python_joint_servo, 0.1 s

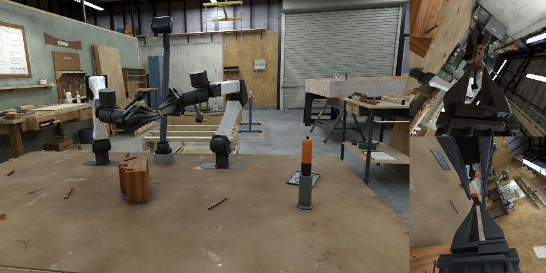R joints 36 11 109 -19 44 104, 350 102 280, 12 99 -12, 38 7 92, 9. L joints 23 -42 134 10 53 -75, 325 113 294, 49 -86 -16, 40 6 91, 25. Camera 1331 450 419, -96 -17 -21, -17 99 -3
right.servo_j([0.633, 0.184, 1.895, -0.330, 0.761, 1.822])
right.gripper.move(0.009)
left.servo_j([0.401, -0.741, 2.340, 0.176, 0.925, -1.306])
left.gripper.move(0.025)

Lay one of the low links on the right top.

right.servo_j([0.605, 0.151, 1.901, -0.224, 0.785, 1.666])
right.gripper.move(0.000)
left.servo_j([0.344, -0.796, 2.340, 0.272, 0.903, -1.276])
